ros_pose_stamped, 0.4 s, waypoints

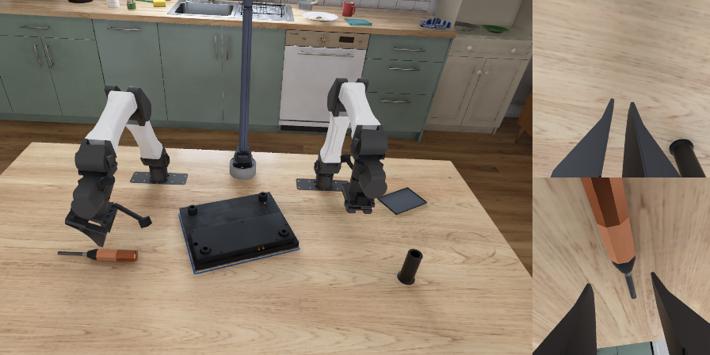R 451 -350 88, 0 -38 -93, 100 0 0, 52. L 332 329 125, 0 0 -100, 0 100 0, 14. Camera 1206 47 850, -81 3 -58, 0 100 5
right_pose: {position: {x: 0.4506, y: -0.3497, z: 0.0877}, orientation: {x: 0.693, y: 0.695, z: -0.136, w: 0.135}}
right_gripper: {position: 0.0524}
left_pose: {position: {x: 0.3321, y: 0.3292, z: 0.1254}, orientation: {x: -0.002, y: 1.000, z: 0.001, w: 0.001}}
left_gripper: {position: 0.0145}

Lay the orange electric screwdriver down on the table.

finished: true
